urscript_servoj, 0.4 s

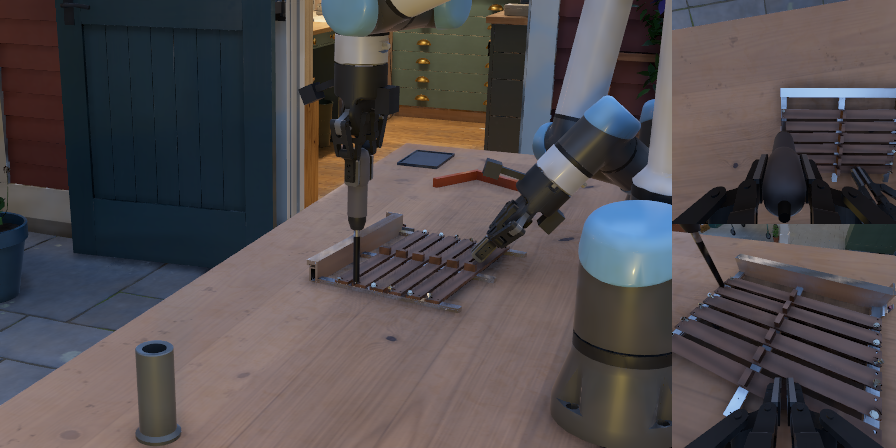R joints 56 26 139 198 115 -146, 308 1 38, 62 17 -76, 26 -97 -1, 6. L joints 16 0 114 114 90 8, 465 166 190, 0 1 -100, -14 -99 -1, 34. Camera 13 1418 513, 35 -89 -29, -93 -37 1
servoj([0.9749, 0.4494, 2.4326, 3.4563, 2.0101, -2.5549]) # right
rq_move(237) # right
servoj([0.2742, 0.0024, 1.9823, 1.9836, 1.5693, 0.1313]) # left
rq_move(154) # left

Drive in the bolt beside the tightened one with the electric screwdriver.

servoj([0.9701, 0.4627, 2.4325, 3.4633, 2.0004, -2.5559]) # right
rq_move(231) # right
servoj([0.2747, 0.0050, 1.9921, 1.9974, 1.5697, 0.1313]) # left
rq_move(183) # left
